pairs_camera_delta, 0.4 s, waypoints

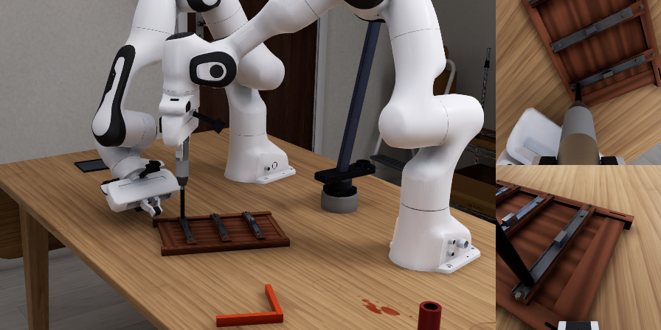R -235 116 2007, 53 71 -46, -77 19 -61, 0. L -162 -38 1949, -1 95 31, -19 30 -93, 32. Camera 774, 2 -95 -31

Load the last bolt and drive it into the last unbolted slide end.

R: position x=+0 y=-1 z=-1 | L: position x=+2 y=+4 z=+1 rotation rx=-0.2 ry=+0.1 rz=+0.0 grip=-32
